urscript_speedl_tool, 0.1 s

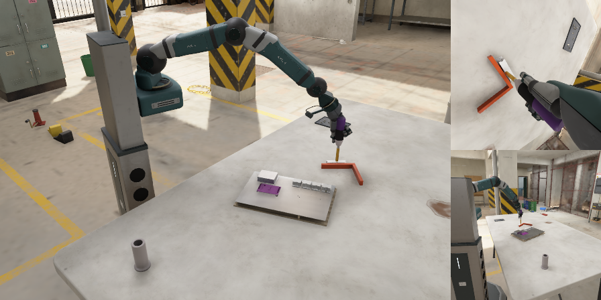R 451 668 1289, 51 53 -67, 35 58 73, 0, tips 71 93 77, 22 46 84, 5 40 72. Base. Camera 815, -2 48 88, 100 4 0

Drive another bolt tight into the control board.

speedl(in_tool([0.003, 0.011, 0.014, 0.00, 0.00, 0.00]), a=5)
rq_move(255)
set_thumb([0.000, 0.000, 0.000])
set_index([0.000, 0.000, 0.000])
set_middle([0.000, 0.000, 0.000])
set_base([0.000, 0.000, 0.00])
